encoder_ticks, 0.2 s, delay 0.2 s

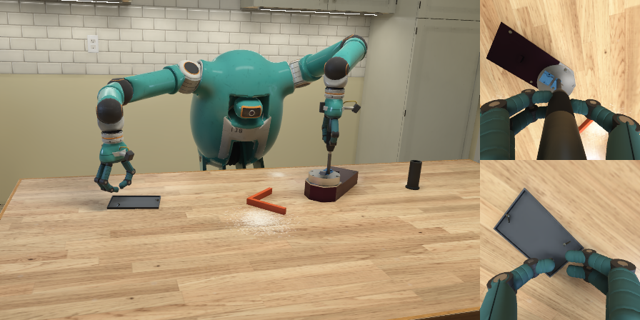R joints 77 76 -46 58 88 -88 51, 572 -515 47, 1 6 -100, 62 -78 -4, 14, tips 0 -16 130, 12 15 131, -12 16 131. L joints 136 48 -110 71 -59 77 27, 614 133 175, 2 0 -100, 96 -26 2, 19, tips 0 20 128, 12 -17 129, -12 -15 129. Torso joints 390. Base. Camera 1915 -524 527, -92 26 -28, 26 97 4
2919,2910,1527,2711,3046,1045,2631,14,0,-16,130,12,15,131,-12,16,131,3592,2597,795,2852,1372,2920,2352,19,0,20,128,12,-17,129,-12,-15,129,390,0,0,2048

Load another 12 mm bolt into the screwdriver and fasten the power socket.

2922,2942,1486,2802,2994,1119,2248,0,0,-7,122,12,3,125,-12,3,125,3593,2598,794,2854,1371,2920,2353,4,0,7,122,12,-5,125,-12,-6,126,386,0,0,2048
